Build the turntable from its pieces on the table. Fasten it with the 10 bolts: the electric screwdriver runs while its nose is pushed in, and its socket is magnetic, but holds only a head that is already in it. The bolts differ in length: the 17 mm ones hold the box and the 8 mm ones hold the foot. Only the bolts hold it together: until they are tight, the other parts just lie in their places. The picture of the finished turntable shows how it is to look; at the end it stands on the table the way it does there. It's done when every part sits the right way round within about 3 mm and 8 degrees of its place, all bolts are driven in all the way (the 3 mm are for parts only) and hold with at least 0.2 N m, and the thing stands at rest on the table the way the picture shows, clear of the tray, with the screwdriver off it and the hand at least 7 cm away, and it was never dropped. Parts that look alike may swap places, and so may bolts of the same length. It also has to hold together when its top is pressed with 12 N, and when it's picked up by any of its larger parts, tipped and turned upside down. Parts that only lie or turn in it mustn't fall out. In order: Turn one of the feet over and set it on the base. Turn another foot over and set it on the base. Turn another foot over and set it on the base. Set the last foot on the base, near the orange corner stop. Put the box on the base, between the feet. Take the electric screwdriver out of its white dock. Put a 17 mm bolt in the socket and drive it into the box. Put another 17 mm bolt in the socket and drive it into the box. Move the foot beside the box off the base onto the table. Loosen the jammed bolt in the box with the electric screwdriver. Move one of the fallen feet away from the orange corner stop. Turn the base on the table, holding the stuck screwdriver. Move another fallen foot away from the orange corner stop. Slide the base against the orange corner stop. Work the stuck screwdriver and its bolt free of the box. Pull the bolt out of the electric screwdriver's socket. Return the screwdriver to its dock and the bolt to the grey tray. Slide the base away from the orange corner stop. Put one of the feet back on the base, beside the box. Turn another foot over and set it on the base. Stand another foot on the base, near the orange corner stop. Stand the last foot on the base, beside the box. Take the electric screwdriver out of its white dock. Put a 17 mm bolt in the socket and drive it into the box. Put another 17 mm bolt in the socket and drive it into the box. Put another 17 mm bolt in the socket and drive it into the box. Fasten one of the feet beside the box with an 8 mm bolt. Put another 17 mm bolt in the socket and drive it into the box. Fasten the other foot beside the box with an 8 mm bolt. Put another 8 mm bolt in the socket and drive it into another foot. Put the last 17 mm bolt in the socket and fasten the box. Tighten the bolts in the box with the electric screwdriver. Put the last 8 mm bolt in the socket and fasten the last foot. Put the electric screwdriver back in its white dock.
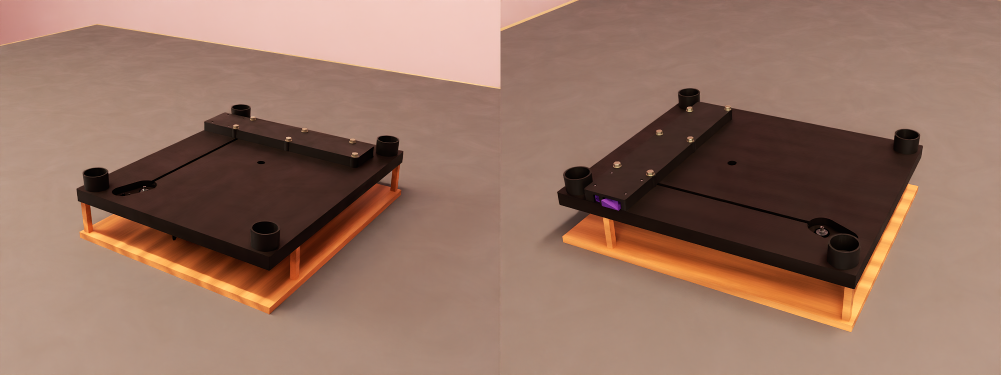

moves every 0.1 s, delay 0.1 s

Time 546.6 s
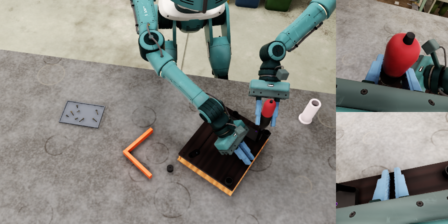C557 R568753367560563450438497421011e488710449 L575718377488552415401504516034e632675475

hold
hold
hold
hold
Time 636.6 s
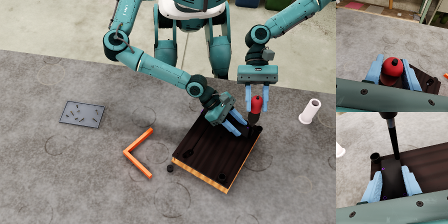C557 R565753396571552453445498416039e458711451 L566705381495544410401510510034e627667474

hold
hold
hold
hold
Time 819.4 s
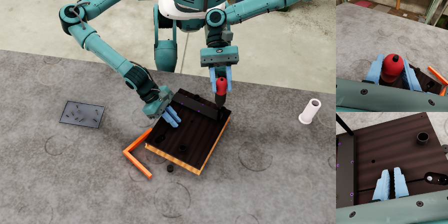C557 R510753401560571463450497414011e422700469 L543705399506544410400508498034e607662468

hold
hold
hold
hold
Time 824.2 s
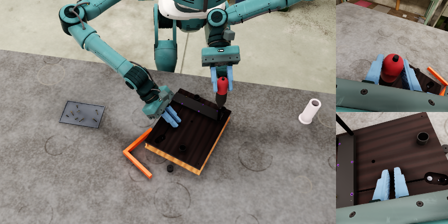C557 R510753401560571463450497414011e422700469 L544705399505543410400506498034e609662469

L499496500
hold
hold
hold
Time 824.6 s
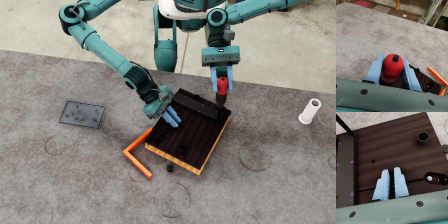C557 R510753401560571463450497414011e422700469 L544705399505543410400506498034e609662469

hold
hold
R498519504
hold
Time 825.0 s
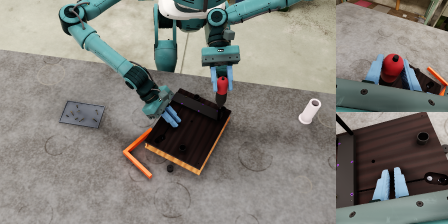C557 R510753401560571463450497414011e422700469 L544705399505543410400506498034e609662469

hold
hold
hold
L500499499
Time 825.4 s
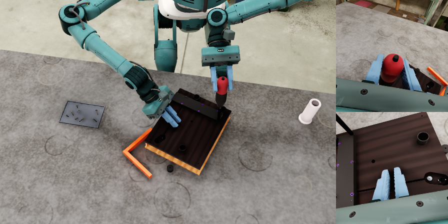C557 R510753401560571463450497414011e422700469 L544705399505543410400506498034e609662469

L500500499
L500501499
L500501499
hold
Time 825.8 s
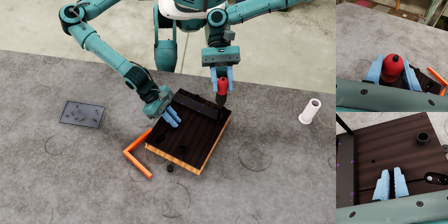C557 R510753401560571463450497414011e422700469 L544705399505543410400506498034e609663468

hold
hold
hold
hold
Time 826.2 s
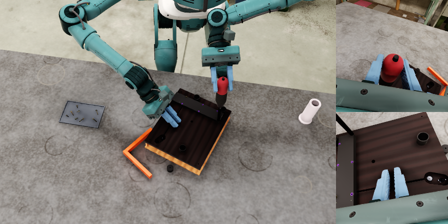C557 R510753401560571463450497414011e422700469 L544705399505543410400506498034e609663468

hold
hold
hold
hold
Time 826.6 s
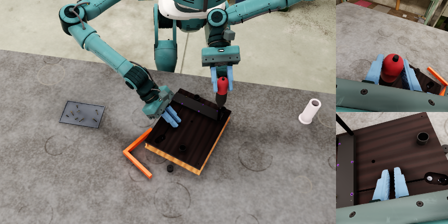C557 R510753401560571463450497414011e422700469 L544705399505543410400506498034e609663468

hold
L499501499499500500500
hold
hold
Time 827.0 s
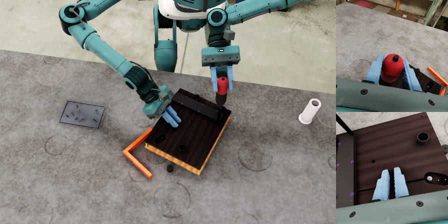C557 R510753401560571463450497414011e422700469 L544705399505543410400506497034e609663468

hold
hold
hold
hold
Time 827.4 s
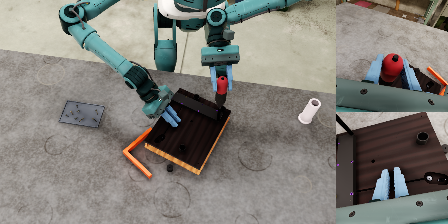C557 R510753401560571463450497414011e422700469 L544705399505543410400506497034e609663468

hold
hold
hold
hold
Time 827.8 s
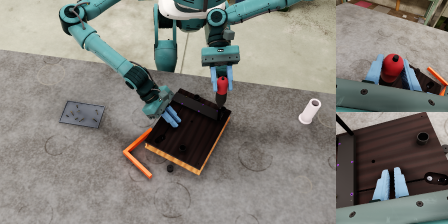C557 R510753401560571463450497414011e422700469 L544705399505543410400506497034e609663468

hold
hold
hold
hold
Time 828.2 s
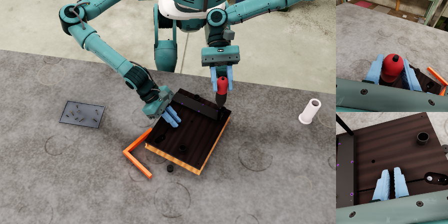C557 R510753401560571463450497414011e422700469 L544705399505543410400506497034e609663468

hold
hold
hold
hold
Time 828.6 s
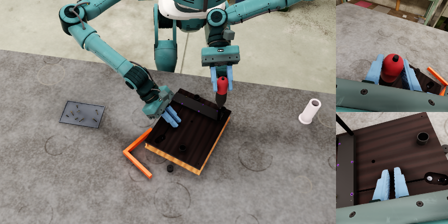C557 R510753401560571463450497414011e422700469 L544705399505543410400506497034e609663468

hold
hold
hold
hold
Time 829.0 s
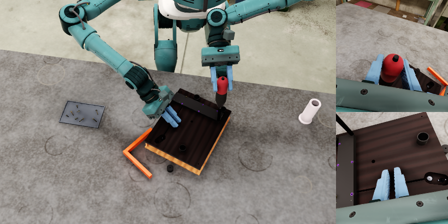C557 R510753401560571463450497414011e422700469 L544705399505543410400506497034e609663468

hold
hold
hold
hold
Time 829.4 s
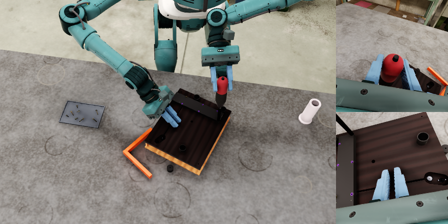C557 R510753401560571463450497414011e422700469 L544705399505543410400507497034e609663468

hold
hold
hold
hold
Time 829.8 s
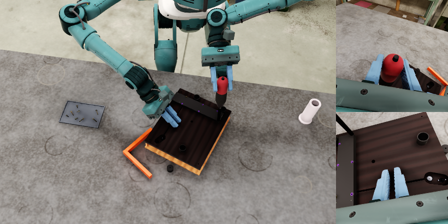C557 R510753401560571463450497414011e422700469 L544705399505543410400506497034e609663468

hold
hold
hold
hold
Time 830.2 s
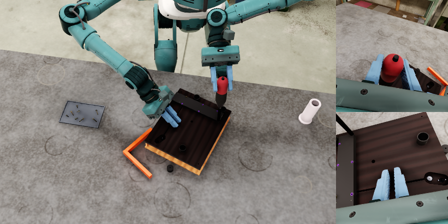C557 R510753401560571463450497414011e422700469 L544705399505543410400506497034e609663468

hold
hold
hold
hold
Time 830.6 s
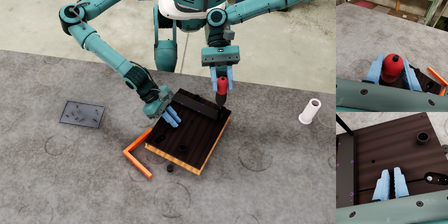C557 R510753401560571463450497414011e422700469 L544705399505543410400506497034e609663468

hold
hold
hold
hold
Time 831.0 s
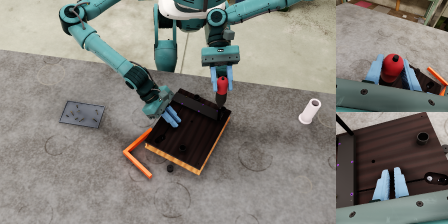C557 R510753401560571463450497414011e422700469 L544705399505543410400506497034e609663468

hold
hold
hold
hold
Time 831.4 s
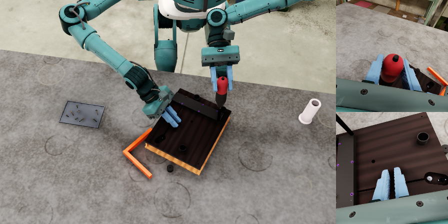C557 R510753401560571463450497414011e422700469 L544705399505543410400506497034e609663468

hold
hold
hold
hold
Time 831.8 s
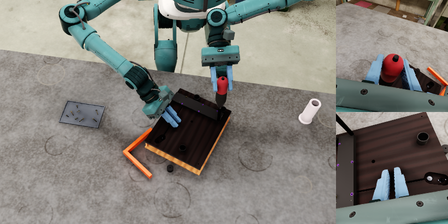C557 R510753401560571463450497414011e422700469 L544705399505543410400506497034e609663468

hold
hold
hold
hold
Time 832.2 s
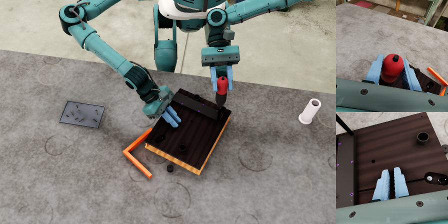C557 R510753401560571463450497414011e422700469 L544705399505543410400506497034e609663468

hold
hold
hold
hold
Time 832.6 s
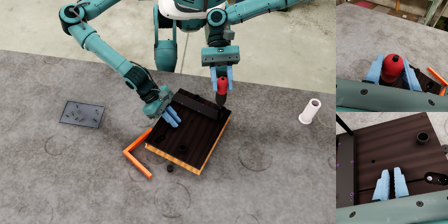C557 R510753401560571463450497414011e422700469 L544705399505543410400506497034e609663468

hold
hold
hold
hold
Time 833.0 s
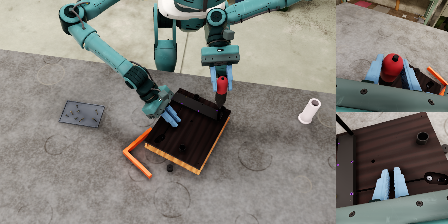C557 R510753401560571463450497414011e422700469 L544705399505543410400506497034e609663468

hold
hold
hold
hold
